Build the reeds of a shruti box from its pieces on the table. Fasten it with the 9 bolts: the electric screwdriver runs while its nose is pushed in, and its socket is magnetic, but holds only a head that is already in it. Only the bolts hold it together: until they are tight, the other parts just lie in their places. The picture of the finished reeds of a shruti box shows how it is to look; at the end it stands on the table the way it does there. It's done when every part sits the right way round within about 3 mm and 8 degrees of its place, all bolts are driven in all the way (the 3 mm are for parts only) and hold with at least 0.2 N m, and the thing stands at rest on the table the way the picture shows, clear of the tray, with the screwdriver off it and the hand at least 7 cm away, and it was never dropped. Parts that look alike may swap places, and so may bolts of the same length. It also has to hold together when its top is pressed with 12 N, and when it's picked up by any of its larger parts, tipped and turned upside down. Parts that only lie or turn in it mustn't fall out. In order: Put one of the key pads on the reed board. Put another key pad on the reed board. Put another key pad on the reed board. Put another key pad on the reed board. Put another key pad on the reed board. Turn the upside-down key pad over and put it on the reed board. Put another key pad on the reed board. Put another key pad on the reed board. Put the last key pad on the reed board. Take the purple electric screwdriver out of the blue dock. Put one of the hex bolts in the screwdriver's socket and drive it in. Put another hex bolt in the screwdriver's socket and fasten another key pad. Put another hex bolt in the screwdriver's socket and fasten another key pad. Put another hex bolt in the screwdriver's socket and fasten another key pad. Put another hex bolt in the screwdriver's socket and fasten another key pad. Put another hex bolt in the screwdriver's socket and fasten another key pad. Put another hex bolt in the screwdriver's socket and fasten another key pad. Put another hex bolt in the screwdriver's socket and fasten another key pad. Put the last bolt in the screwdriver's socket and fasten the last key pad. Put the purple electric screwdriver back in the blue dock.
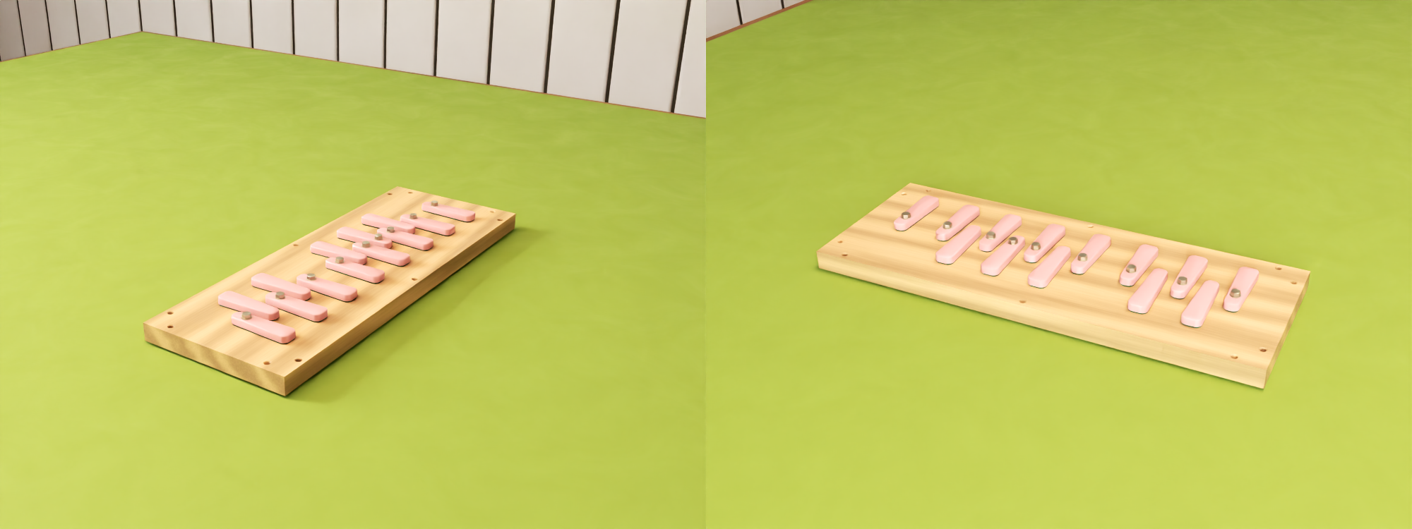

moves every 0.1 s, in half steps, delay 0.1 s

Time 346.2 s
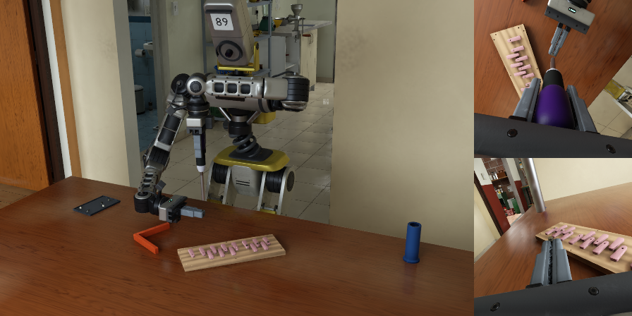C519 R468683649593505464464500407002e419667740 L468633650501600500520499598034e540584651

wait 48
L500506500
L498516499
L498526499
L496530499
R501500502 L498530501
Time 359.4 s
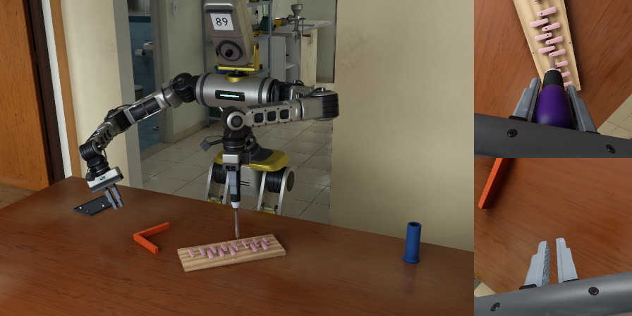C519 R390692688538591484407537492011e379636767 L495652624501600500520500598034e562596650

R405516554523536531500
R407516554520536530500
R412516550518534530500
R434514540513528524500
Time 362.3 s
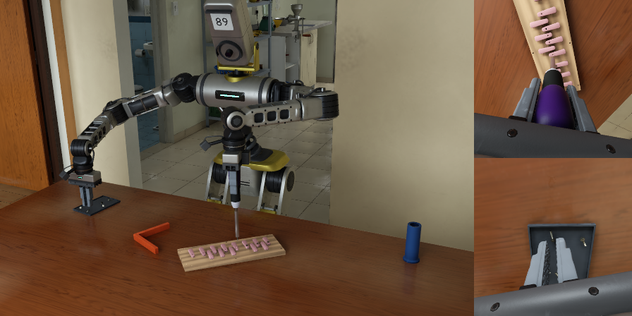C519 R359698705500600500407500537011e376630774 L494652624501600500520500598034e562595650

hold
hold
hold
hold
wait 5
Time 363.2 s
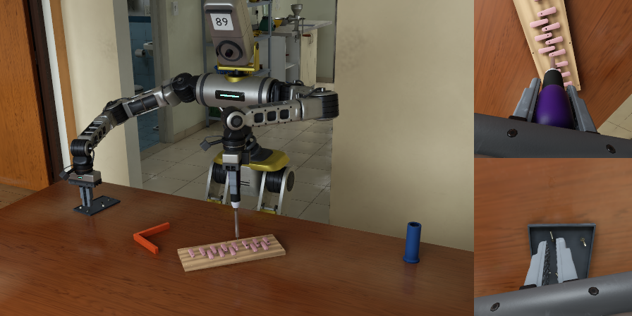C519 R359698705500600500407500537011e376630774 L494652624501600500520500598034e562595650

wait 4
R500506500500498500500
R500512500500494500500
R499520498500490500500
R499522498500492500500
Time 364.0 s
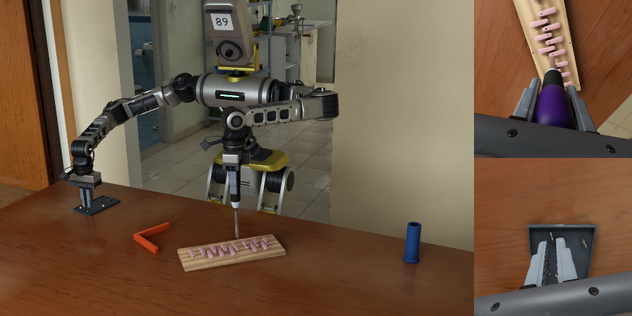C519 R359699705500600500406500535011e376630774 L494652624501600500520500598034e562595650

R500520500500496500500
R500514500
hold
hold
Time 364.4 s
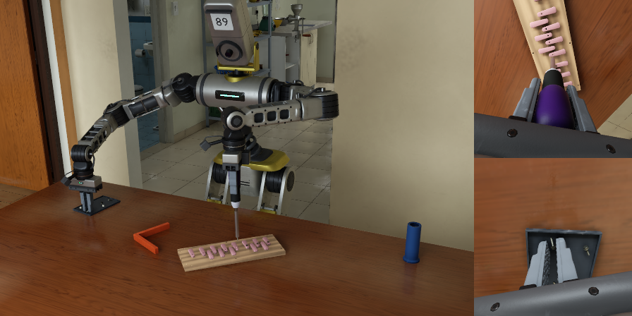C519 R359703705500600500405500532011e377632773 L494652624501600500520500598034e562595650

R500500500500500500497
hold
hold
R500500500500500500497
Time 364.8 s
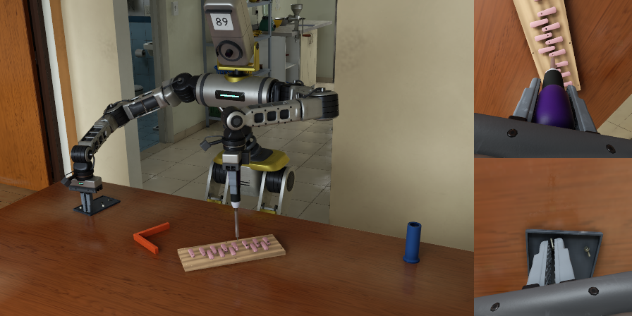C519 R359703705500600500405500532007e377632773 L494652624501600500520500598034e562595650

hold
hold
hold
hold
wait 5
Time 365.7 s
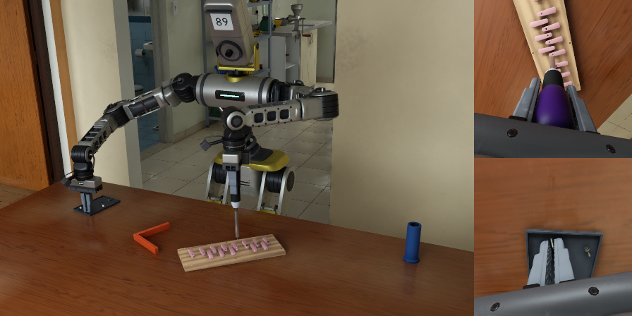C519 R359703705500600500405500532006e377632773 L494652624501600500520500598034e562595650

hold
R500494500
R500488500500502500500
R501486502498512501500
R501488504500524500500
